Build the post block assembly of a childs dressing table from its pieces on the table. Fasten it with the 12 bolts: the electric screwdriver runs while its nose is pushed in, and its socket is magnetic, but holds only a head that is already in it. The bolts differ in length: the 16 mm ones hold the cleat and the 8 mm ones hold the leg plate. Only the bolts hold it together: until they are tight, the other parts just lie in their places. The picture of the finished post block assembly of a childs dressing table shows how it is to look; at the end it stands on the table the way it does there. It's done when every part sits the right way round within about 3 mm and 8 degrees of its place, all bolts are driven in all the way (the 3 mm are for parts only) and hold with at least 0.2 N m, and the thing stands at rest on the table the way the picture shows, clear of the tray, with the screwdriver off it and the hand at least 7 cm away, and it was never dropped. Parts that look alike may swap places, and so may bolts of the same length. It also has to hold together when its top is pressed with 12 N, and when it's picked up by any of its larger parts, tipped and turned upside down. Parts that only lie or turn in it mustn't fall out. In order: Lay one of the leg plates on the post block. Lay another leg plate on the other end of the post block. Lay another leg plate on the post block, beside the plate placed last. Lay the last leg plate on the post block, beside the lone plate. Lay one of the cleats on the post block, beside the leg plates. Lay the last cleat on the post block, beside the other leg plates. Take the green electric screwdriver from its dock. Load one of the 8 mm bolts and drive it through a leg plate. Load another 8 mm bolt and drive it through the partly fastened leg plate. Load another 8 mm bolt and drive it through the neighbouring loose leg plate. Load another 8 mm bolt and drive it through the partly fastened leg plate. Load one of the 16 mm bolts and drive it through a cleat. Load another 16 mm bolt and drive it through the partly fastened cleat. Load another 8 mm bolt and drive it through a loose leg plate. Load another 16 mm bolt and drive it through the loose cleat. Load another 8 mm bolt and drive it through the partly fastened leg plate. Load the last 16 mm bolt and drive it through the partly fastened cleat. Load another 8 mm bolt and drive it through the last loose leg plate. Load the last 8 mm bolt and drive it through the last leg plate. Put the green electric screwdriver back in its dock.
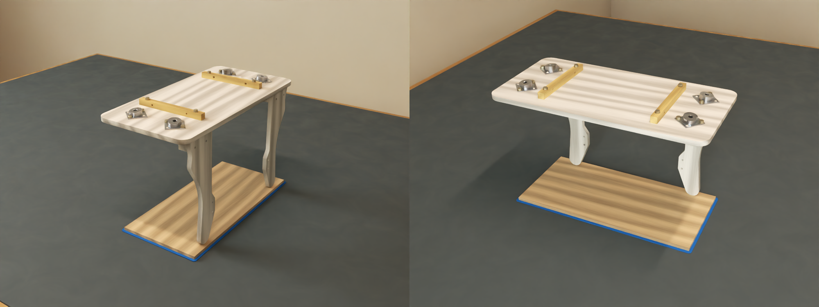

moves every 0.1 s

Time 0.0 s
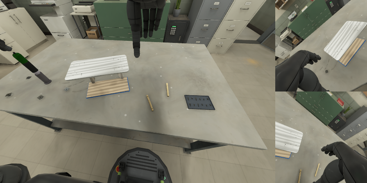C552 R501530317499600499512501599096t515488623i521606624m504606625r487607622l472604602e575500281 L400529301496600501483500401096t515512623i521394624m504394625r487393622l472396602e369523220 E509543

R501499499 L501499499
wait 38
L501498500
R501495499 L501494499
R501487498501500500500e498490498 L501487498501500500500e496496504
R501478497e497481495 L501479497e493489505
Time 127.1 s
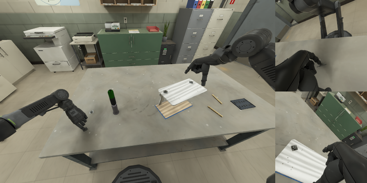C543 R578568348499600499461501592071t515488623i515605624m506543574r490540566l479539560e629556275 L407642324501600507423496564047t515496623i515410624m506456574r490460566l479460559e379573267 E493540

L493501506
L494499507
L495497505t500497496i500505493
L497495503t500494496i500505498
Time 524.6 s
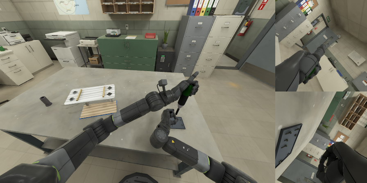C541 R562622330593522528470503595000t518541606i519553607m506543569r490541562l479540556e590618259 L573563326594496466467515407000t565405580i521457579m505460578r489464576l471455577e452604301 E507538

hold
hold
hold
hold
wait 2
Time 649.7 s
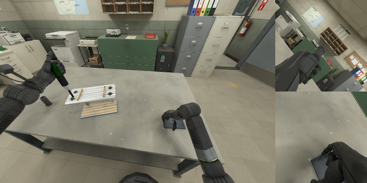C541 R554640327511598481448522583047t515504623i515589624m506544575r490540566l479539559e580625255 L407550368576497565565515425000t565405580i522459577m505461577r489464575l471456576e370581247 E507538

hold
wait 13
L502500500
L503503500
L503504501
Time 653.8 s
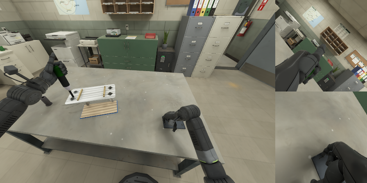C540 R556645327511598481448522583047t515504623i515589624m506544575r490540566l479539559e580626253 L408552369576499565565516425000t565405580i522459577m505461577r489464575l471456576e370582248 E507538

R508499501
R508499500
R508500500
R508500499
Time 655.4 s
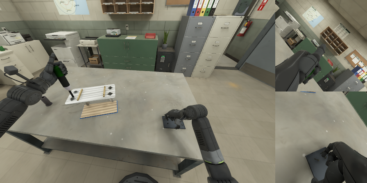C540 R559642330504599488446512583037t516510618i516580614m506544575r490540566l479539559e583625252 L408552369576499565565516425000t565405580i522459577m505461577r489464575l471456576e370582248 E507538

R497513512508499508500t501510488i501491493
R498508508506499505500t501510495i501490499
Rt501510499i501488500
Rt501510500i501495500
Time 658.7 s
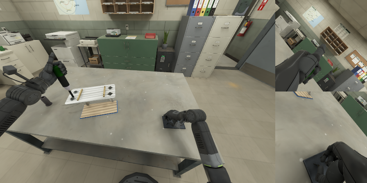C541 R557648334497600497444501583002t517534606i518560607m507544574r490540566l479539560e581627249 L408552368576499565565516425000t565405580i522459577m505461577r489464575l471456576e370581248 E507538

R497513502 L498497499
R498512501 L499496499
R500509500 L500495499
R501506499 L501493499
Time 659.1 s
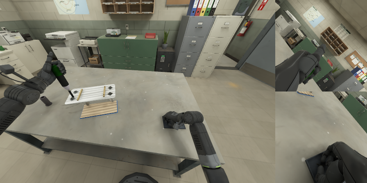C541 R557652334497600496444501583002t517534606i518560607m507544574r490540566l479539560e580628247 L407551368576497565565514425000t565405580i522459577m505461577r489464575l471456576e370581247 E507538

R501503499 L501490499
R501501499 L502484499
L502481499
L502479499
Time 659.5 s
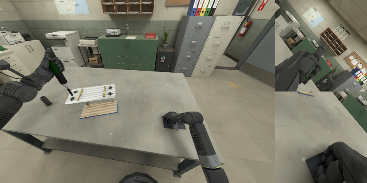C541 R557653335497600497444501583002t517534606i518560607m507544574r490540566l479539560e580628247 L407545368576497565565515425000t565405580i522459577m505461577r489464575l471456576e370580248 E507538

Ri500500501 L502480500
L502486500
hold
hold
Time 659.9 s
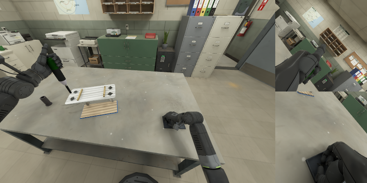C541 R557653335497600497444501583002t517534606i518560608m507544574r490540566l479539560e581628247 L407541368576497565565515425000t565405580i522459577m505461577r489464575l471456576e369577249 E507538

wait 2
Rt500502500i500498500
Rt500502499i500498499
Rt501504498i501496498m500500497r500500498l500501498
R501501499t501504498i501496498r500500497l501500497
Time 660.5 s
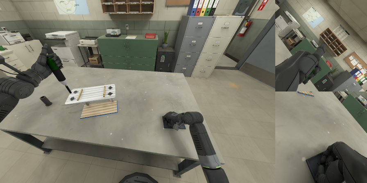C541 R557653334497600497444501583000t517536605i519558607m507544573r490540565l479539559e581628247 L407541368576497565565515425000t565405580i522459577m505461577r489464575l471456576e369577249 E507538

Rt500501500i500498500m500500497r500500497l501500497
R501500500t500501500i500499500m500500497r500500497l501500497
Rt500502500i500499500m500500497r500500497
R501501500i500498500m500500497r500500497l500500498
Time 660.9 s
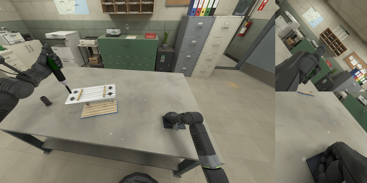C541 R557653334497600497444501583000t518539605i519555606m507544569r490540561l479539555e581628247 L407541368576497565565515425000t565405580i522459577m505461577r489464575l471456576e369577249 E507538

Rt500502499m500500497r500500497l500500498
Rt500502499i500498500m500500497l500500498
Rt500501500i500500501m500500497r500501498l500501498
R501502499t500500501m500501499l500501499
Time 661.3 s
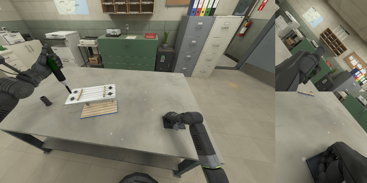C541 R557653335497600497444501583000t518540604i519554606m507544565r491540558l479540553e581628247 L407541368576497565565515425000t565405580i522459577m505461577r489464575l471456576e369577249 E507538

Ri500499501r499502500l500501500
Rt500502500i500498500r499502500l500501500
R501501499t500502499m500500499r499502499
Rt500503499i500498499l500501499
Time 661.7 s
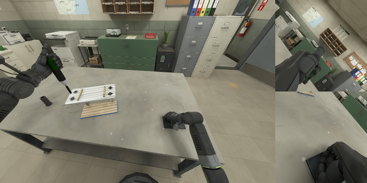C541 R557653335496600497444501583000t518540605i519554606m507544564r490542557l479541552e581628247 L407541368576497565565515425000t565405580i522459577m505461577r489464575l471456576e369577249 E507538

Ri500497499
Rt500501500i500498500
Rm500500501l500500501
R501502499r500500501
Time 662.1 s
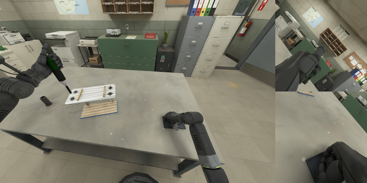C541 R557653335496600497444501583000t518540605i519554606m507544564r490543557l478542552e581628247 L407541368576497565565515425000t565405580i522459577m505461577r489464575l471456576e369577249 E507538

Rt500502499l501499501
Rm500500501
hold
Rt500502500
hold
R501501499m500500501r500499501
Ri500497499l500500501
Rm500500501
R501501499r500500501
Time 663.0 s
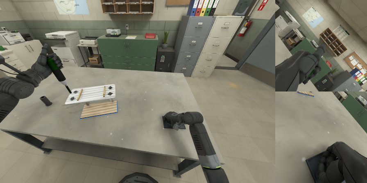C541 R557653335496600497444501583000t518541605i519554607m507544566r490542559l478541553e581628247 L407541368576497565565515425000t565405580i522459577m505461577r489464575l471456576e369577249 E507538

R501500499m500500501
hold
hold
Ri501497498
hold
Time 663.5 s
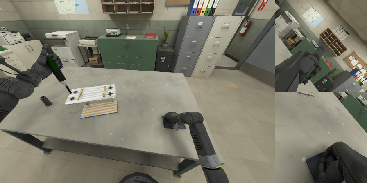C541 R557653334497600497444501583000t518541605i519554607m507544567r490542559l478541554e581628247 L407541368576497565565515425000t565405580i522459577m505461577r489464575l471456576e369577249 E507538

hold
hold
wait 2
R501499500m500500499r500500499
R501497500l500500499
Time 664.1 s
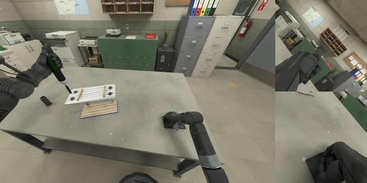C541 R557653334497600497444501583000t518541605i520554607m507544567r490542559l478541554e581628247 L407541368576497565565515425000t565405580i522459577m505461577r489464575l471456576e369577249 E507538

R501495500t500501500i500497499
Ri500498499l501500500
Rm500500501r500500501 L501498499
Rl501500501
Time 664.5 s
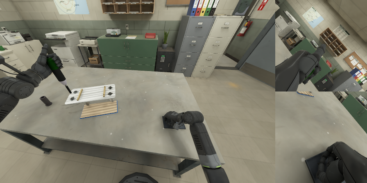C541 R557652335497600497444501583000t518540606i519554607m507544566r490542559l479541553e581628247 L407541368576497565565515425000t565405580i522459577m505461577r489464575l471456576e369577249 E507538

Rt500501500
Rm500500501r500500501l500499501
R501499499
Ri500499499m500500501
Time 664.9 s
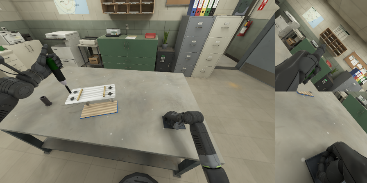C541 R557652335497600497444501583000t518540606i519554607m507544567r490542560l479540554e581628247 L407541368576497565565515425000t565405580i522459577m505461577r489464575l471456576e369577249 E507538

Rl500500501
Rm500500501r500500501
Ri500498499
hold
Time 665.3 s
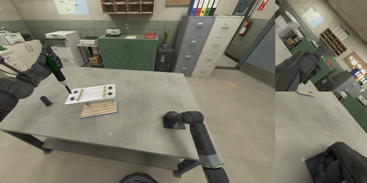C541 R557652334497600497444501583000t518541606i519554607m507544568r490542561l478540555e581628247 L407541368576497565565515425000t565405580i522459577m505461577r489464575l471456576e369577249 E507538

hold
hold
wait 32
R500496500 L507497499500501501500
R500492499 L514495497499502501500
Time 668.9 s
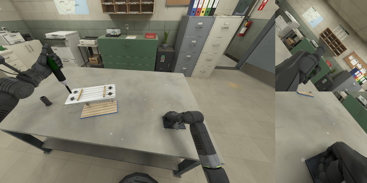C541 R557651334497600497444501583000t518541606i519554607m507544568r490542561l478540555e581628247 L407541368576497565565515425000t565405580i522459577m505461577r489464575l471456576e369577249 E507538

R501486499501501498500 L528495494499506501500
R502481498502501496500 L541495491500509500500
R502476497505502491500 L551497489500511500500
R502474495508503485500 L555498488500512501500
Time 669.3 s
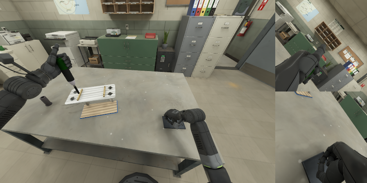C541 R557643334505600501446502584000t518541606i519554607m507544568r490542561l478540555e582627248 L424540364583496555555514418000t565405580i522459577m505461577r489464575l471456576e370578251 E507538

R502474494511504480500 L556499489499512501500
R501474494513504478500 L556499489499512501500
R501475494513505476500 L558499489499512501500
R502477494513505476500 L557499489500512501500
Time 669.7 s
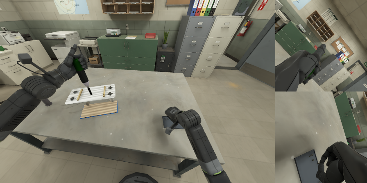C541 R559633332536592516452503588000t518541606i519554607m507544568r490542561l479540555e582627247 L446541359591497541541514410000t565405580i522459577m505461577r489464575l471456576e372581259 E507538

R502481495512505475500 L557499489500513501500e512508526
R503486495511504475500 L557499489500513501500e515508528
R502489496511505475500 L557499489499512501500
R502492496511505474500 L557499489499512501500e521511531
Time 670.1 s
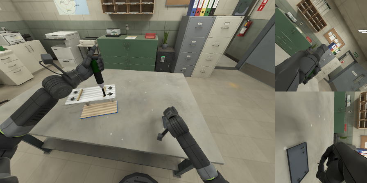C541 R560627331565571526459504591000t518541606i519554607m507544568r490542561l479540555e582627247 L468541354597496525525514404000t565405580i522459577m505461577r489464575l471456576e379586270 E507538

R502493496511505474500 L557499489500512501500
R502493496510505474500 L556498489500512502500
R502493496510505475500 L557498489500512502500
R502493497510504476500 L557498488500512501500e531506533
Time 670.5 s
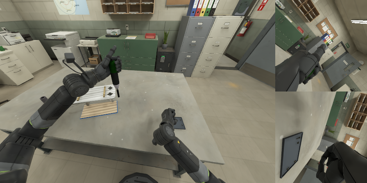C541 R561624330587541529467504594000t518541606i519554607m507544568r490542561l479540555e581627247 L490541350600497509509514401000t565405580i522459577m505461577r489464575l471456576e390591283 E507538

R503494497508503480500 L558498488500513501500
R503495498506503485500 L558497489500512501500
R502497499504502491500 L558497489500512501500
R501499499 L558498488500512501500
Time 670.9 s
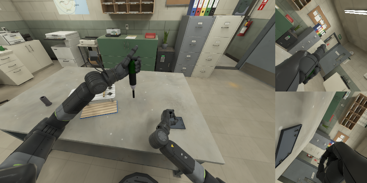C541 R562621329593522528470503595000t518541606i519554607m507544568r490542561l479540555e581627248 L512541345600497492492514401000t565405580i522459577m505461577r489464575l471456576e405593295 E507538

L557499488500512501500e537496525
R501499498500500500500 L557500488500512501500
L556500489500512501500
R500499499 L554499489500511501500
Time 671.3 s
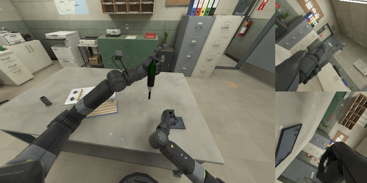C541 R562622329593521528470503595000t518541606i519553607m507544568r490542561l479540555e581627248 L532541340597497477477514404000t565405580i522459577m505461577r489464575l471456576e420592305 E507538

L543498491500509501500
L531498493500506501500e520490511
L515498497500503501500
L505498498
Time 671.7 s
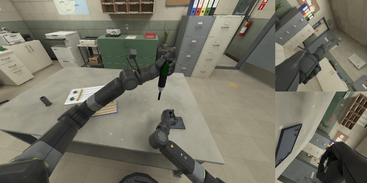C541 R562622329593522528470503595000t518541606i519553607m507544568r490542561l479540555e580627248 L545541337594497467468514406000t565405580i522459577m505461577r489464575l471456576e429588309 E507538

hold
hold
L499498499
L499498499501500501500
hold
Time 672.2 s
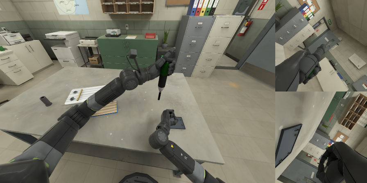C541 R562622329593522528470503595000t518541606i519553607m507544568r490542561l479540555e581627248 L545541337595497467468514406000t565405580i522459577m505461577r489464575l471456576e429588309 E507538

hold
hold
Le507509497
Le515518494
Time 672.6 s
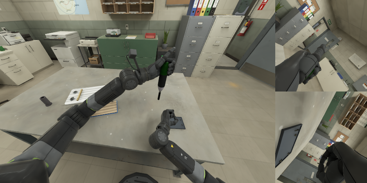C541 R562622329593522528470503595000t518541606i519553607m507544568r490542561l479540555e581627248 L545541337595497468468514406000t565405580i522459577m505461577r489464575l471456576e430589309 E507538

Le520524491
Le521522491
hold
hold
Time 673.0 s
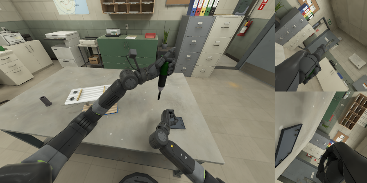C541 R562622329593522528470503595000t518541606i519553607m507544568r490542561l479540555e581627248 L545541337594497467468514406000t565405580i522459577m505461577r489464575l471456576e437597306 E507538

hold
hold
hold
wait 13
L502499498501501501500
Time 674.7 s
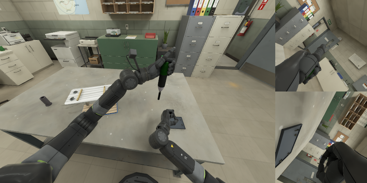C541 R562621329593522528470503595000t518541606i519553607m507544568r490542561l479540555e581627248 L545541337594497467468514406000t565405580i522459577m505461577r489464575l471456576e437597306 E507538

L507500495501504501500
L515502491500508501500
L528505484500513501500
L537509478500517501500
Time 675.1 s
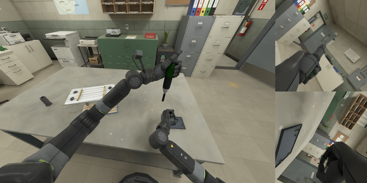C541 R562621329593522528470503595000t518541606i519553607m507544568r490542561l479540555e581627248 L553543333589498455456514411000t565405580i522459577m505461577r489464575l471456576e440595307 E507538

L541514475501517501500
L538518477501513500500
L532524480501508500500
L525527483
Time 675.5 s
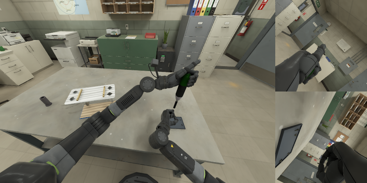C541 R562622329593522528470503595000t518541606i519553607m507544568r490542561l479540555e580627248 L566552324581497441442514420000t565405580i522459577m505461577r489464575l471456576e452597306 E507538

L516527488
L509524492
L504519496
L501513497
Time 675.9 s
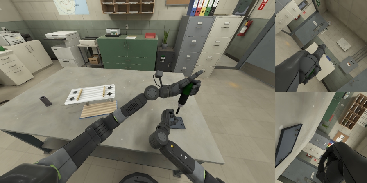C541 R562622329593522528470503595000t518541606i519553607m507544568r490542561l479540555e580627248 L570561322581497441442514420000t565405580i522459577m505461577r489464575l471456576e455603301 E507538

hold
L499501499
hold
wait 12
L499500498
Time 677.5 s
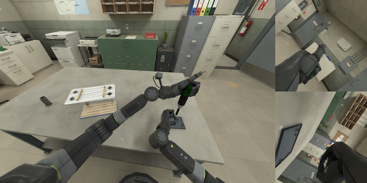C541 R562622329593522528470503595000t518541606i519553607m507544568r490542561l479540555e580627248 L570562322581497442442514419000t565405580i522459577m505461577r489464575l471456576e455604301 E507538

L498503498
L498505498
L499505498
R499498499 L499503498
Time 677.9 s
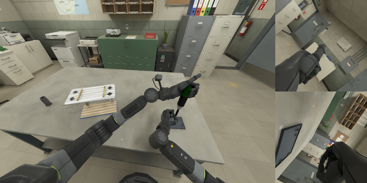C541 R562622329593522528470503595000t518541606i519553607m507544568r490542561l479540555e580627248 L570564321581497442443514419000t565405580i522459577m505461577r489464575l471456576e455605300 E507538

L500502499
hold
L500500500
hold
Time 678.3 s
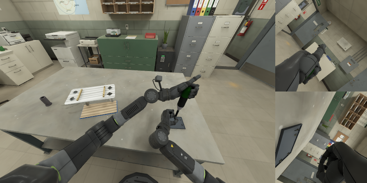C541 R562621329593522528470503595000t518541606i519553607m507544568r490542561l479540555e580627248 L570565322581497442442514420000t565405580i522459577m505461577r489464575l471456576e455606299 E507538

L499500499
L500499500500497501500
L501499500500494501500
L500498500501494501500
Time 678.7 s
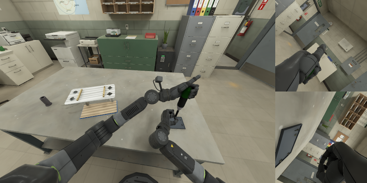C541 R562621329593522528470503595000t518541606i519553607m507544568r490542561l479540555e580627248 L571566322583497445445514417000t565405580i522459577m505461577r489464575l471456576e454606299 E507538

L499498499501496500500
L498498499501501500500
L497499498500506501500
L497498497500509501500e503496503
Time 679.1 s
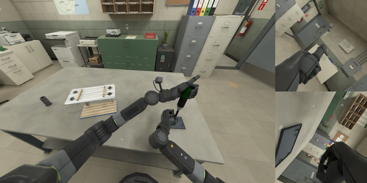C541 R562621329593522528470503595000t518541606i519553607m507544568r490542561l479540555e580627248 L571566322583498444445514418000t565405580i522459577m505461577r489464575l471456576e454606299 E507538

L497498496500510500500
L499498497501506500500
L500498498501501500500
L500498499501497501500
